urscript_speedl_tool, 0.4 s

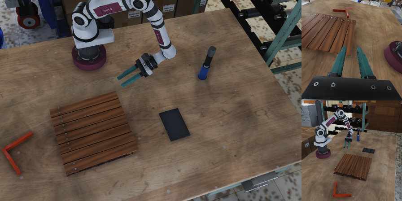R -38 1105 779, -81 44 -38, -45 -5 89, 30. Camera 1210, 7 85 52, 100 -8 0

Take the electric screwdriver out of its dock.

speedl(in_tool([0.138, 0.044, -0.046, 0.60, 0.21, -0.51]), a=5)
rq_move(122)
